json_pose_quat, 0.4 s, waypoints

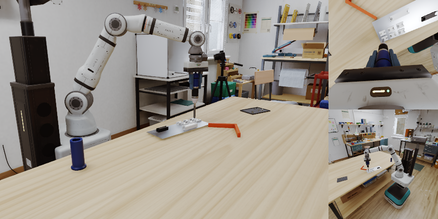R 440 -418 941, 1 0 -100, -89 46 -1, 33. Base. Camera -601 -1089 1147, 74 62 -25, 64 -77 0
{"arm": {"position": [0.440, -0.418, 0.941], "rotation": [0.003, -0.520, 0.854, -0.002], "gripper": 0.033}, "base": [0.000, 0.000, 0.000]}

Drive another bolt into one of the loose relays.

{"arm": {"position": [0.433, -0.422, 0.959], "gripper": 0.000}}
